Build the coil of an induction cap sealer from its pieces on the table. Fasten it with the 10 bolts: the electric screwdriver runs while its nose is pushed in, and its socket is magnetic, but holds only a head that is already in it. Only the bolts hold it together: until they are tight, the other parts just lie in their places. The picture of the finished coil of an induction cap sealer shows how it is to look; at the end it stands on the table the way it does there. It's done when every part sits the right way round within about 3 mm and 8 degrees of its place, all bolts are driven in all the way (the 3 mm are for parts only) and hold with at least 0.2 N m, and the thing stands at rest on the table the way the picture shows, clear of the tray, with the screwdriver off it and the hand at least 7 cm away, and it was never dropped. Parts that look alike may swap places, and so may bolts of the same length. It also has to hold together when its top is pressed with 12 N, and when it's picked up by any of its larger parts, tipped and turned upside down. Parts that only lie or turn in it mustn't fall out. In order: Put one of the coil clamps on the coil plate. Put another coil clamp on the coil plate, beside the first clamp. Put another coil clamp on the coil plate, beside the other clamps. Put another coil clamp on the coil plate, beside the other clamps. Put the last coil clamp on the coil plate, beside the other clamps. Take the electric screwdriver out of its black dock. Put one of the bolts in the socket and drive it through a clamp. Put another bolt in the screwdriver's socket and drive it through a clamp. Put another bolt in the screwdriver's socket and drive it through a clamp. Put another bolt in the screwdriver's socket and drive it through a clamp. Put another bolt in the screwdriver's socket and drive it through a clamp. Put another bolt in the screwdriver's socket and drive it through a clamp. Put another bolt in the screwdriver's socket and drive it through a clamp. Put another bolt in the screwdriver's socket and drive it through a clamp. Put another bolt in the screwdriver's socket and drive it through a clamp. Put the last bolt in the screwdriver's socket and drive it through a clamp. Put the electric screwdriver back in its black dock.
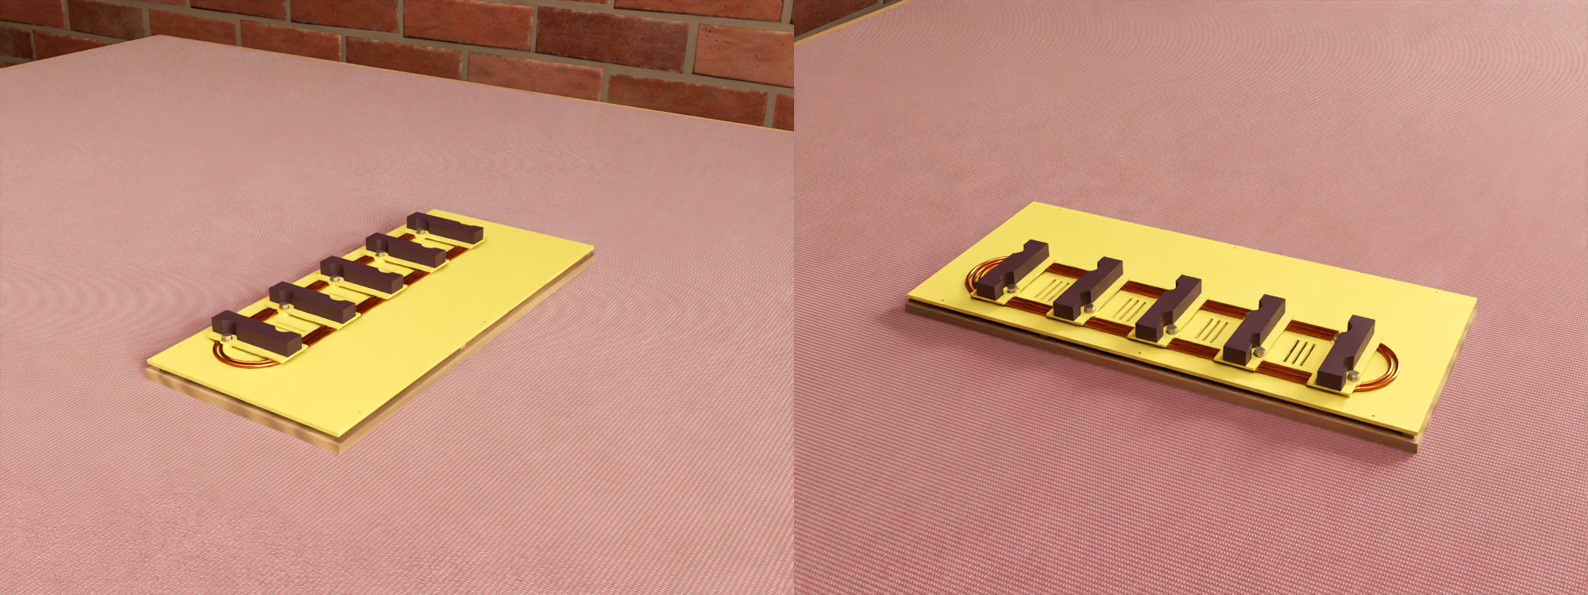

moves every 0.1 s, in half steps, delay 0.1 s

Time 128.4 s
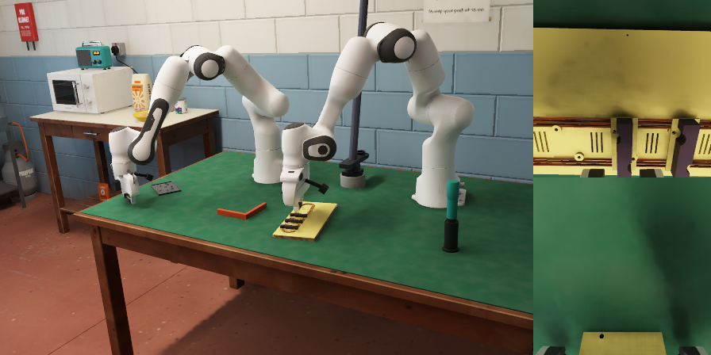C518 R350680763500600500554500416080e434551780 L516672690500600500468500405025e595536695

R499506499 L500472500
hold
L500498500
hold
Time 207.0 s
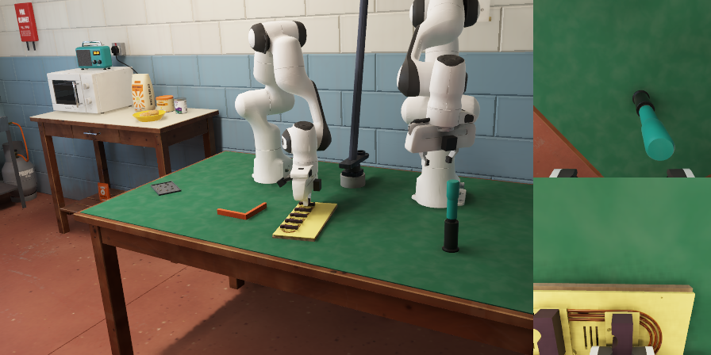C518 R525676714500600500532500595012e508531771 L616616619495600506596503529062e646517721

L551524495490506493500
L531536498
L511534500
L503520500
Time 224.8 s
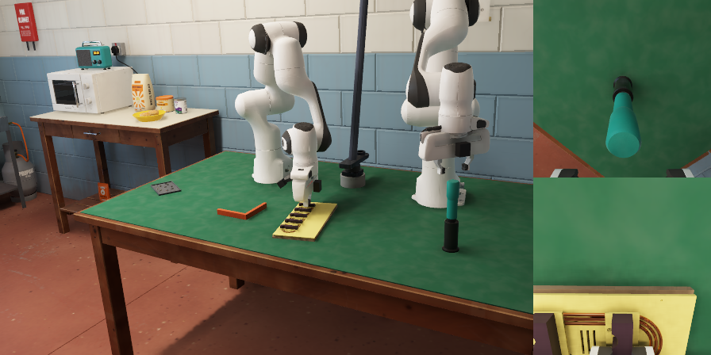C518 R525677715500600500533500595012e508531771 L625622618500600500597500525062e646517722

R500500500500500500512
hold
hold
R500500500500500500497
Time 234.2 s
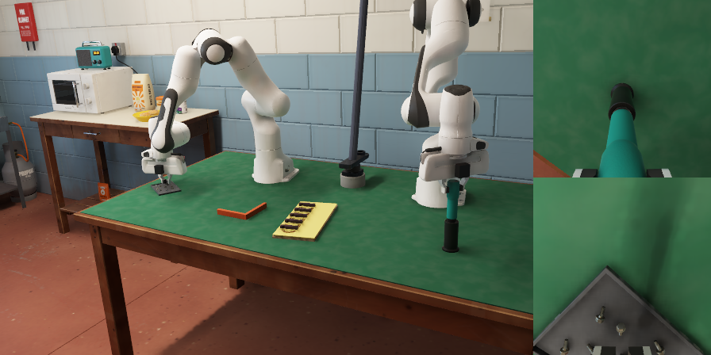C518 R379678807500600500594500465009e444537789 L625637619499600500597501525034e643517712

R499512501
R500514500
R501512499
R500506500
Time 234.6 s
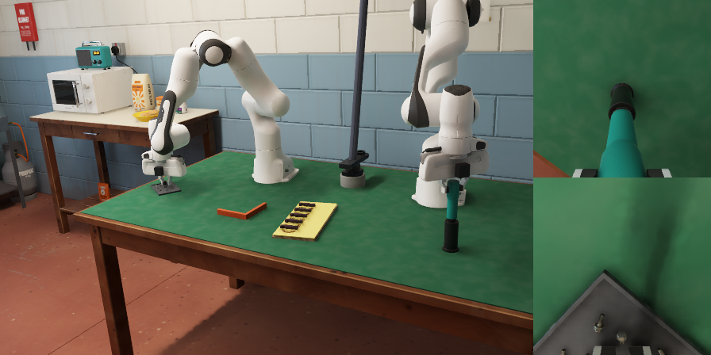C518 R379680807500600500593500463009e442538789 L625637619499600500597501525034e643517712

R497502500
R499504501
hold
hold
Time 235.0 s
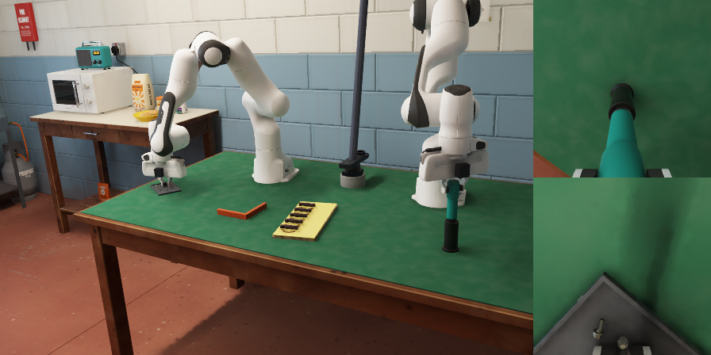C518 R379681807500600500593500463008e441539789 L625637619499600500597500525034e643517712

R500502500500502500500
hold
hold
hold
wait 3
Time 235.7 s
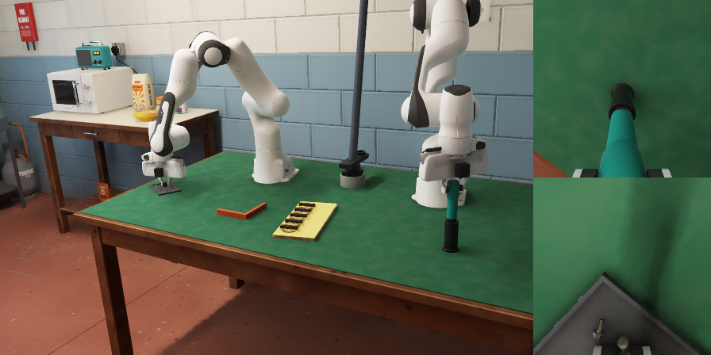C518 R379681807500600500593500462008e441539789 L625637619499600500597500525034e643517712

hold
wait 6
R501500501
hold
R500500500
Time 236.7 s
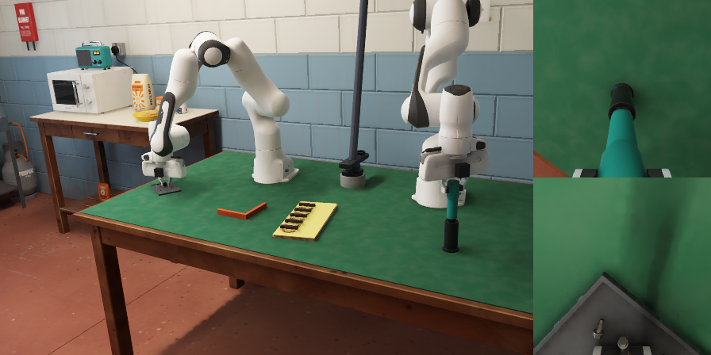C518 R379681807500600500593500462009e441539789 L625637619499600500597500525034e643517712

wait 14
R500498500
hold
R499498499
hold
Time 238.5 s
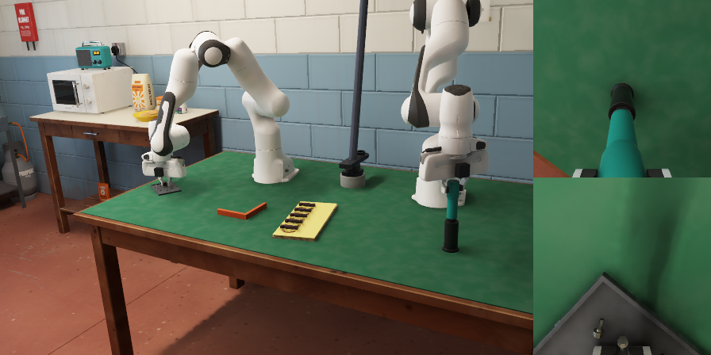C518 R379681807500600500593500462009e442539789 L625637619499600500597501525034e643517712

hold
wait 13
R501502501
hold
hold
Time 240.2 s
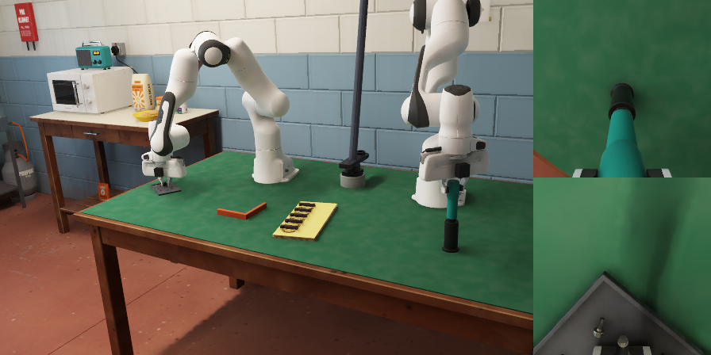C518 R379681807500600500593500462009e441539789 L625637619499600500597501525034e643517712

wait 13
R500500500500500500491
hold
hold
hold
hold
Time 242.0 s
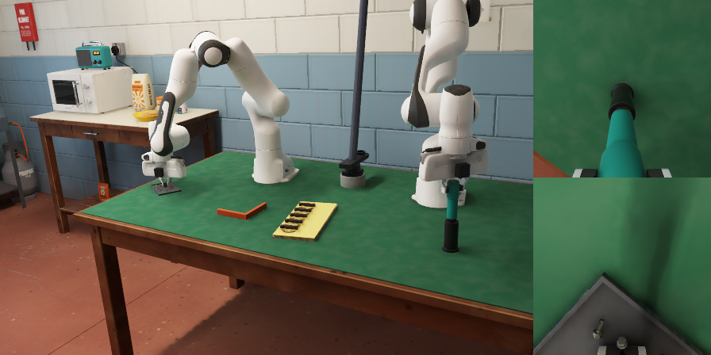C518 R379681807500600500593500462002e441539789 L625637619499600500597501525034e643517712

hold
hold
hold
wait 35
R501484499 L500486500
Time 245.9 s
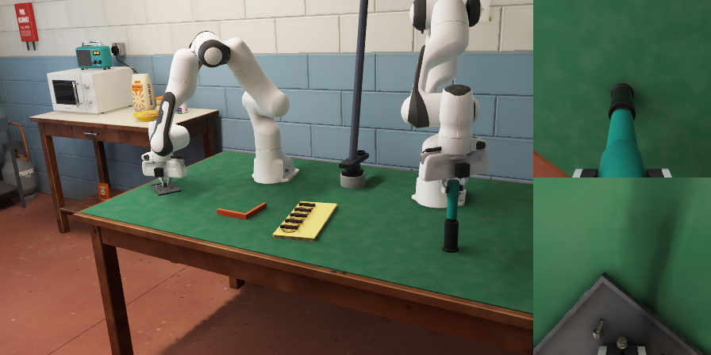C518 R379681807500600500593500462002e441539789 L625637619499600500597501525034e643517712

R503462500e533476499 L500464500
R511444492 L500436500
R529444478 L499412499
R550458460500504497500 L499402499
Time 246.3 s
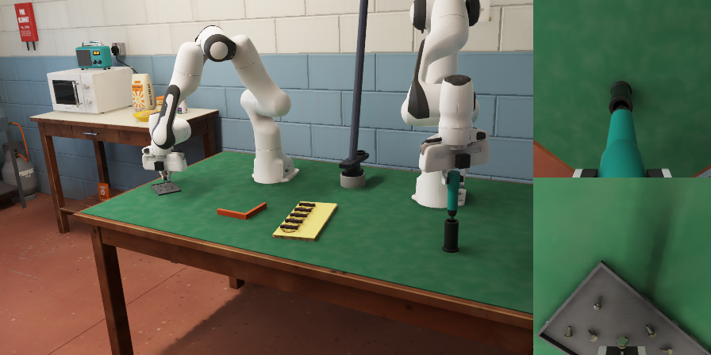C518 R381673806500600499593500462002e447534789 L625629619500600501597500525034e645517717

R573480443497510491500 L497402497
R586494434495516486500 L487420504
R586498434495520480500 L473444515500502500500
R580498439495524477500 L451472533500504500500
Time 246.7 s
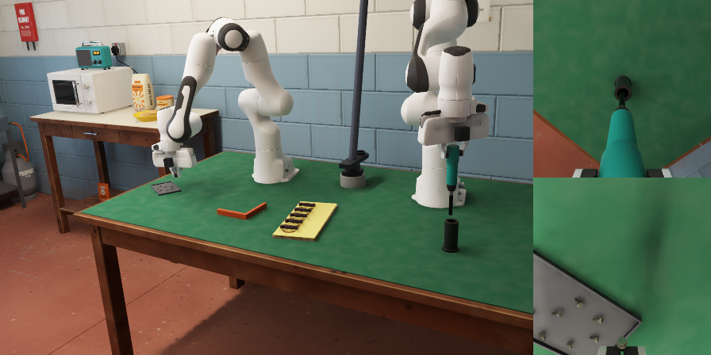C518 R396668794506600496588493454002e460527792 L623611620500600501597500525034e648518729

R572498445493528476500 L434488550500508500500
R566498450495528474500 L421494559500514500500
R563498450496528473500 L418496562500520500500
R565496449496528473500 L417496561500526500500
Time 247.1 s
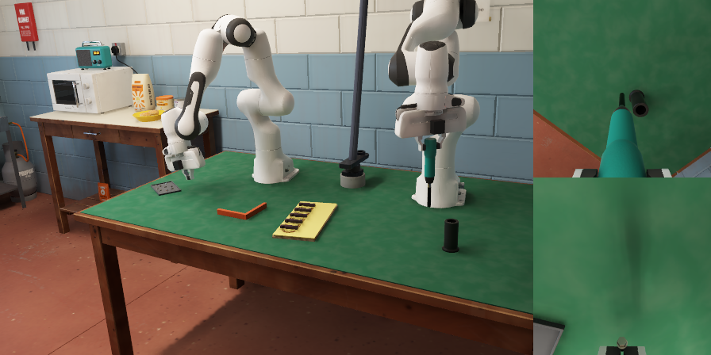C518 R412668782522597490574477437002e466524795 L609608631500600500598500518034e649520736

R565494446498526474500 L417498563501530501500
R566494448499526473500 L414498563500532503500
R567494452501526472500 L414498563500532503500
R567494452501526472500 L414496563501532501500
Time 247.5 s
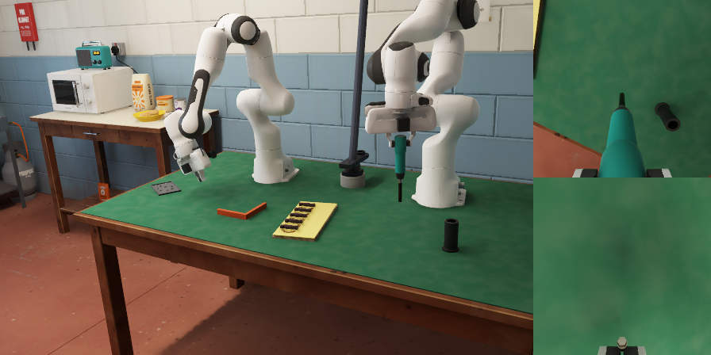C518 R426667771537591484554464424002e469522796 L591608644500600500600500496034e652521740

R566496450501526472500 L417496563500532500500
R566498448502524470500 L421498559500530500500
R565498446505524470500 L425498552501528501500
R565498446506524469500 L431496550501526501500
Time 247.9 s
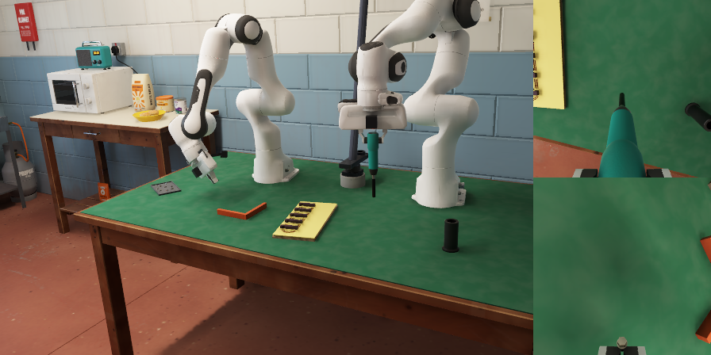C518 R440666760552582477530457415002e470522794 L573608657501600500596499473034e654521739

R565496446506522469500 L435496551501526501500
R563496447506522469500 L435494551501526501500
R562498449508520470500 L434494550500526500500
R565498449509520469500e506512463 L431494550499526501500
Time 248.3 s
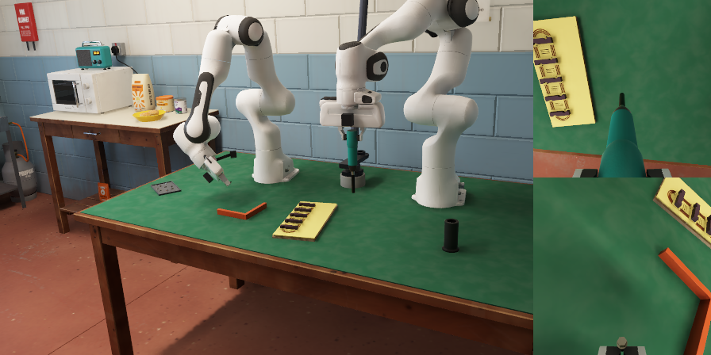C518 R454666749564571472506458409002e471524789 L559608668501600501589500455034e652520735

R566494450509520469500 L428498552501526501500
R566494450509518469500 L431498552501524501500
R563494447511516468500 L434498550501524501500
R563496447512516466500 L434498550500526503500
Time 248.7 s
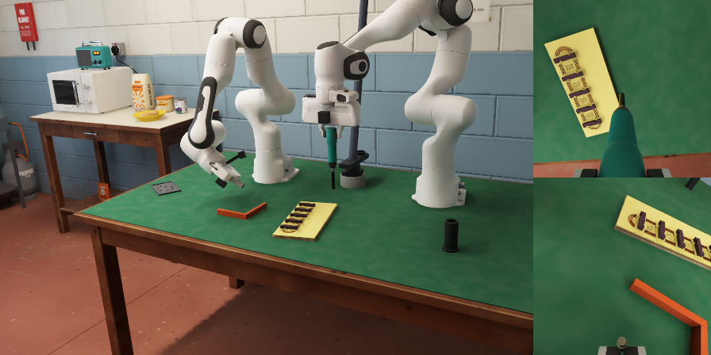C518 R466665740573560467487466407002e472526782 L546607678501600500580499441034e647518731

R563496447512516466500 L433500551500526500500
R566498448512514466500 L431502552500524500500
R568496443512514466500 L433502551501522501500
R572494439513512468500 L431498550501520501500
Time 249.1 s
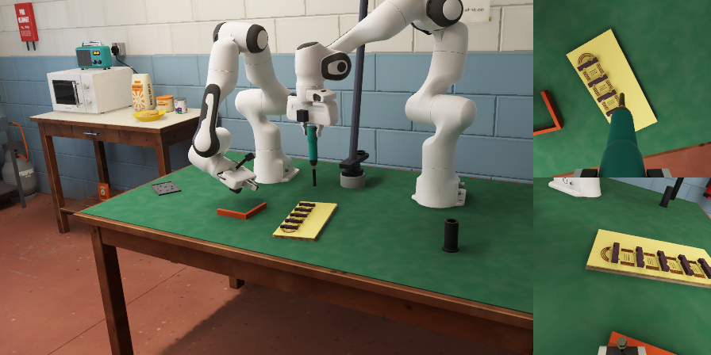C518 R480664729582544464470480407002e473530774 L531608689501600500568499426034e639518725

R576494435512510469500 L428496550500518500500
R579496438509508475500 L431498550500512500500
R578498442507506482500 L440502547500510503500
R567500452506504489500e527512476 L451508539
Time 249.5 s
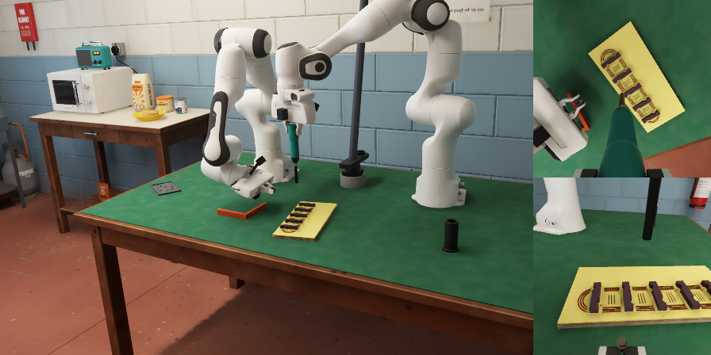C518 R498663714588528461460498408002e475534766 L515608701501600500557499418034e628519718

R550500463 L464516529501502501500
R530500477 L477522517
L489526508
R503500497 L497520503
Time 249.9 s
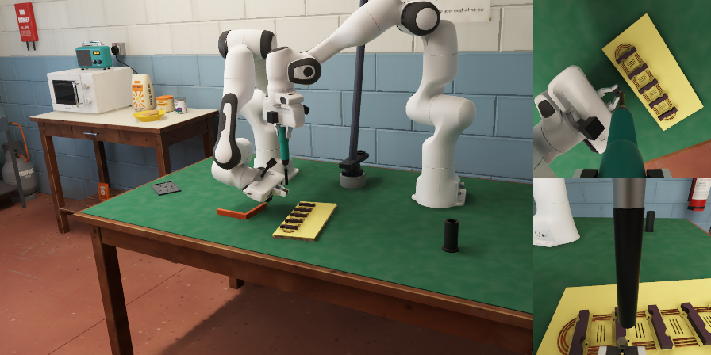C518 R507663707588526461459501409002e480536763 L508611706501600500555500417034e621520714

hold
R500498500
hold
hold
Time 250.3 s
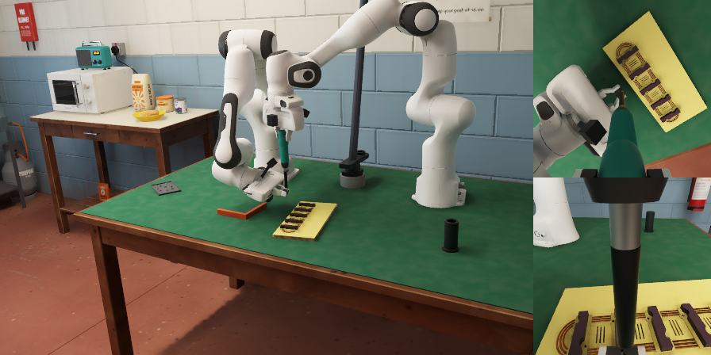C518 R508663707588526460459501409002e480536763 L507614707500600500555500417034e619521713

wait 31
R497496500
R496492499
R496492499
R499494499
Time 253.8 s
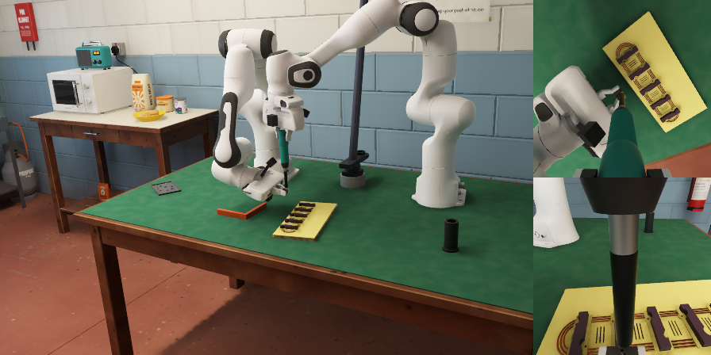C518 R507662707588526460459501409002e480535763 L508614707500600500555500417034e620521713

R499496499
R499494499
hold
R500496500
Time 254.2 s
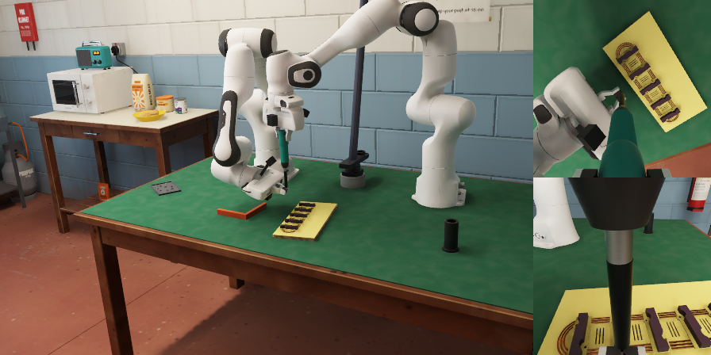C518 R507661707588526461459501409002e480535764 L507613707500600500555500417034e620521713

hold
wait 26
L500502500500502500500
L499500499500504500500
L499500499500506500500
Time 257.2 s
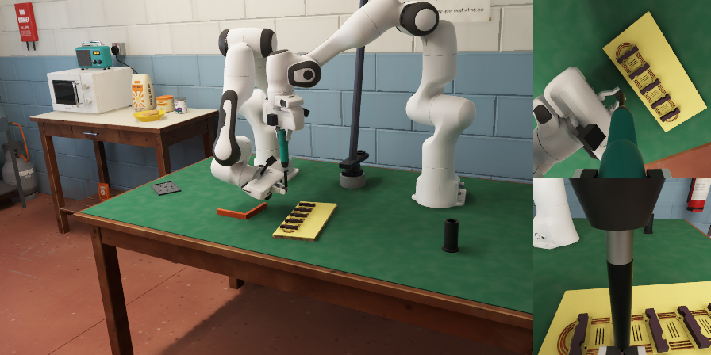C518 R507660707588526461459501409002e480535765 L508613707500600500555500417034e620521713

L499500499500510500500
R500498500 L500500500499512501500
L500500500499512501500
L500500500499510501500
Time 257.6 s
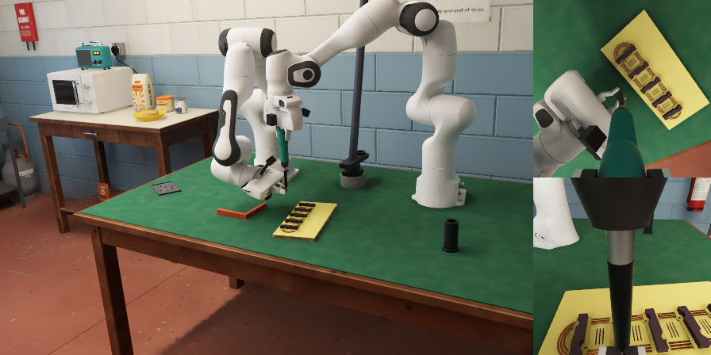C518 R507660707588526460459501409002e480534765 L507613706501600501549500413034e620521713

L500500500500510500500
L500500500500512500500
L500500500500512500500
L500500500500512500500
